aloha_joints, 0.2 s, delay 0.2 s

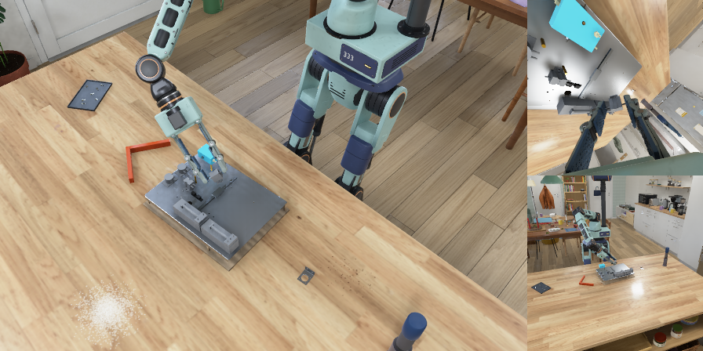R joints 41 69 39 80 9 54 -81, 584 37 908, 0 72 -69, -83 39 40, 41. Torso joints 431. Base. Camera 1018 680 1765, -45 -48 -75, -72 69 0
[0.712, 1.202, 0.687, 1.400, 0.150, 0.941, -1.410, 0.29, 0.431, 0.000, 0.000, 0.000]

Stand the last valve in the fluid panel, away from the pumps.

[0.639, 1.280, 0.749, 1.298, -0.011, 0.971, -1.727, 0.19, 0.431, 0.000, 0.000, 0.000]
